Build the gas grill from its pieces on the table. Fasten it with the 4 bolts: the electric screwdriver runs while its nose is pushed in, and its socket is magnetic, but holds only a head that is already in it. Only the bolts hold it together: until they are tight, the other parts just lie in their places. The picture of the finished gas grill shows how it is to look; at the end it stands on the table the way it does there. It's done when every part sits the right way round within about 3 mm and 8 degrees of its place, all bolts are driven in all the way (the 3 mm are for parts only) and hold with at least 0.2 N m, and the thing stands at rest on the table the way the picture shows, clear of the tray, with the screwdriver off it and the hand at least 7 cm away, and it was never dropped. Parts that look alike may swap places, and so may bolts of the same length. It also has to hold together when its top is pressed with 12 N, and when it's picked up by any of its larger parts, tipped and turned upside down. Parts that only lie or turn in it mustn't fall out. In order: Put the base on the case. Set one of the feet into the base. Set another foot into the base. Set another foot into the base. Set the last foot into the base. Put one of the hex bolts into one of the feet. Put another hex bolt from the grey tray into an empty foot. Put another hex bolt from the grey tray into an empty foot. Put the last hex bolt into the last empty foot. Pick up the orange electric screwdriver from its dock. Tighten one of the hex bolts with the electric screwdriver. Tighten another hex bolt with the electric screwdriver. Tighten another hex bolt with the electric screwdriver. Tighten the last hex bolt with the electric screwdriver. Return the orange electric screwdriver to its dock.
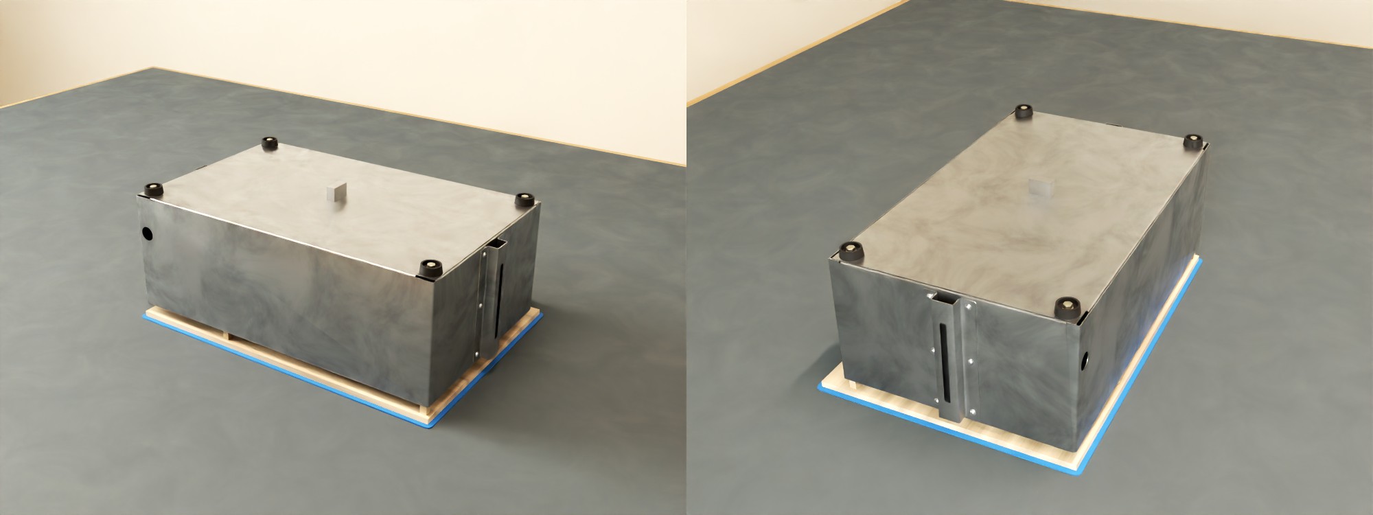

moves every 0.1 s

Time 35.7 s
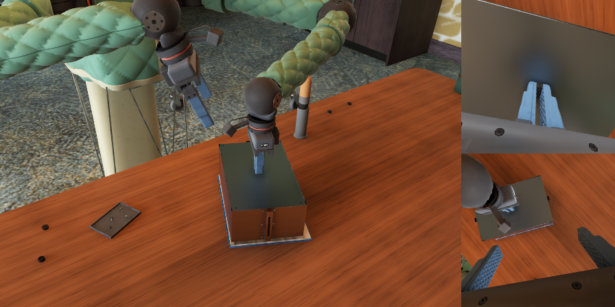C534 R490603442540591505512501401110e343581446 L518664476498600499487501599008e579595585

hold
hold
hold
hold
hold
hold
hold
L500499501
L500499502
L500500502
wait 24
L500499502
hold
hold
hold
hold
hold
hold
hold
hold
hold
hold
hold
L501500502500500500515
hold
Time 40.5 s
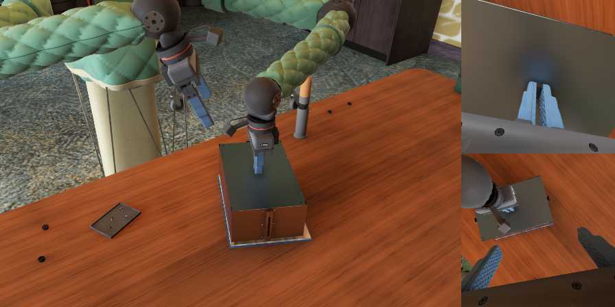C534 R490603442540591505512501401110e344581446 L518664476499600499487501599008e579595585

hold
hold
hold
hold
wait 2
